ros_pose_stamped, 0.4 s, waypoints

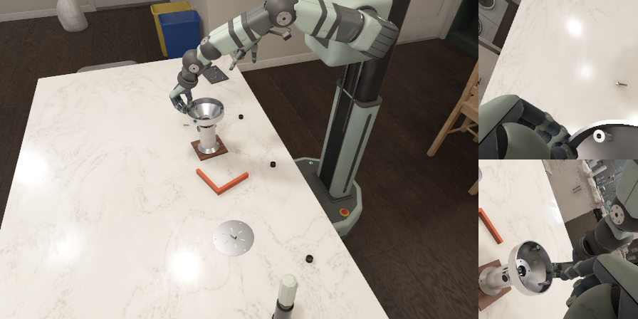R 412 17 1067, 14 -15 -98, 93 36 7, 61, tips 13 -11 103, 13 89 104, 5 37 63, -8 34 55. L 620 24 938, -19 12 -97, -79 57 23, 0, tips 13 -33 104, 17 -43 105, 4 -42 104, -10 -36 101. Base. Camera 733 978 1613, -22 -68 -70, -95 31 -1
right_pose: {position: {x: 0.4121, y: 0.0171, z: 1.0673}, orientation: {x: 0.565, y: 0.819, z: -0.024, w: 0.100}}
right_gripper: {position: 0.0610}
right_thumb: {thumb_x: 0.0127, thumb_y: -0.0109, thumb_z: 0.1031}
right_index: {index_x: 0.0126, index_y: 0.0885, index_z: 0.1036}
right_middle: {middle_x: 0.0052, middle_y: 0.0368, middle_z: 0.0627}
right_ring: {ring_x: -0.0081, ring_y: 0.0342, ring_z: 0.0553}
left_pose: {position: {x: 0.6200, y: 0.0241, z: 0.9379}, orientation: {x: 0.454, y: -0.884, z: -0.100, w: 0.057}}
left_gripper: {position: 0.0000}
left_thumb: {thumb_x: 0.0126, thumb_y: -0.0334, thumb_z: 0.1035}
left_index: {index_x: 0.0172, index_y: -0.0427, index_z: 0.1046}
left_middle: {middle_x: 0.0040, middle_y: -0.0417, middle_z: 0.1042}
left_ring: {ring_x: -0.0100, ring_y: -0.0358, ring_z: 0.1007}
base: {forward: 0.0000, left: 0.0000, turn_left: 0.000}

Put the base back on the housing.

right_pose: {position: {x: 0.4120, y: 0.0168, z: 1.0673}, orientation: {x: 0.565, y: 0.819, z: -0.024, w: 0.100}}
right_gripper: {position: 0.0612}
right_thumb: {thumb_x: 0.0134, thumb_y: -0.0113, thumb_z: 0.1034}
right_index: {index_x: 0.0129, index_y: 0.0888, index_z: 0.1040}
right_middle: {middle_x: 0.0050, middle_y: 0.0372, middle_z: 0.0634}
right_ring: {ring_x: -0.0081, ring_y: 0.0342, ring_z: 0.0552}
left_pose: {position: {x: 0.6199, y: 0.0232, z: 0.9357}, orientation: {x: 0.454, y: -0.883, z: -0.108, w: 0.057}}
left_gripper: {position: 0.0003}
left_thumb: {thumb_x: 0.0154, thumb_y: -0.0644, thumb_z: 0.0855}
left_index: {index_x: 0.0161, index_y: -0.0253, index_z: 0.0953}
left_middle: {middle_x: 0.0044, middle_y: -0.0310, middle_z: 0.0977}
left_ring: {ring_x: -0.0094, ring_y: -0.0340, ring_z: 0.0997}
